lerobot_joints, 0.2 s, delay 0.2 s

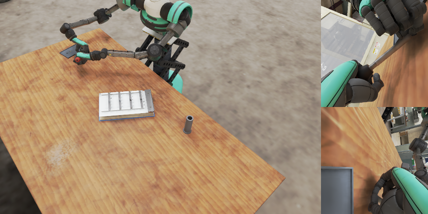R joints 54 40 -24 71 96 -100 -133, 570 -254 5, 39 40 -83, -71 71 1, 0, tips 18 41 106, 19 52 108, 6 45 64, -10 43 57, -22 41 52. L joints 71 1 -68 60 37 -18 -16, 686 -187 26, 63 -23 -74, -22 86 -46, 0, tips 35 -64 103, 20 -38 67, 6 -36 68, -9 -32 62, -22 -31 61. Torso joints 152. Base. Camera 1405 1048 1115, -55 -39 -74, -63 77 6
{"right_j1.pos": 54.2, "right_j2.pos": 40.2, "right_j3.pos": -23.9, "right_j4.pos": 70.7, "right_j5.pos": 95.7, "right_j6.pos": -99.5, "right_j7.pos": -133.0, "right_grip.pos": 0, "right_thumb_x.pos": 18.5, "right_thumb_y.pos": 41.0, "right_thumb_z.pos": 105.6, "right_index_x.pos": 19.2, "right_index_y.pos": 52.0, "right_index_z.pos": 108.2, "right_middle_x.pos": 6.1, "right_middle_y.pos": 45.0, "right_middle_z.pos": 63.6, "right_ring_x.pos": -9.9, "right_ring_y.pos": 42.6, "right_ring_z.pos": 56.9, "right_little_x.pos": -21.7, "right_little_y.pos": 41.5, "right_little_z.pos": 51.9, "left_j1.pos": 71.3, "left_j2.pos": 1.3, "left_j3.pos": -67.8, "left_j4.pos": 60.3, "left_j5.pos": 36.5, "left_j6.pos": -18.5, "left_j7.pos": -15.5, "left_grip.pos": 0, "left_thumb_x.pos": 35.3, "left_thumb_y.pos": -64.0, "left_thumb_z.pos": 102.8, "left_index_x.pos": 20.0, "left_index_y.pos": -37.8, "left_index_z.pos": 67.5, "left_middle_x.pos": 5.6, "left_middle_y.pos": -36.3, "left_middle_z.pos": 67.6, "left_ring_x.pos": -9.5, "left_ring_y.pos": -32.2, "left_ring_z.pos": 62.3, "left_little_x.pos": -22.1, "left_little_y.pos": -31.0, "left_little_z.pos": 60.8, "t1.pos": 152.2, "forward.pos": 0.0, "left.pos": 0.0, "turn_left.pos": 0.0}

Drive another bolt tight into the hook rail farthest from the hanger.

{"right_j1.pos": 54.2, "right_j2.pos": 40.2, "right_j3.pos": -23.9, "right_j4.pos": 70.7, "right_j5.pos": 95.7, "right_j6.pos": -99.5, "right_j7.pos": -132.9, "right_grip.pos": 0, "right_thumb_x.pos": 18.7, "right_thumb_y.pos": 41.9, "right_thumb_z.pos": 105.6, "right_index_x.pos": 19.5, "right_index_y.pos": 48.9, "right_index_z.pos": 106.2, "right_middle_x.pos": 6.1, "right_middle_y.pos": 45.0, "right_middle_z.pos": 64.4, "right_ring_x.pos": -9.9, "right_ring_y.pos": 42.5, "right_ring_z.pos": 57.5, "right_little_x.pos": -20.9, "right_little_y.pos": 41.3, "right_little_z.pos": 52.3, "left_j1.pos": 71.4, "left_j2.pos": 1.3, "left_j3.pos": -67.6, "left_j4.pos": 60.3, "left_j5.pos": 36.4, "left_j6.pos": -18.7, "left_j7.pos": -15.4, "left_grip.pos": 0, "left_thumb_x.pos": 34.7, "left_thumb_y.pos": -65.3, "left_thumb_z.pos": 102.1, "left_index_x.pos": 20.1, "left_index_y.pos": -45.8, "left_index_z.pos": 56.4, "left_middle_x.pos": 4.6, "left_middle_y.pos": -46.3, "left_middle_z.pos": 59.6, "left_ring_x.pos": -10.4, "left_ring_y.pos": -43.2, "left_ring_z.pos": 57.3, "left_little_x.pos": -21.9, "left_little_y.pos": -39.0, "left_little_z.pos": 48.7, "t1.pos": 152.3, "forward.pos": 0.1, "left.pos": 0.1, "turn_left.pos": 0.0}
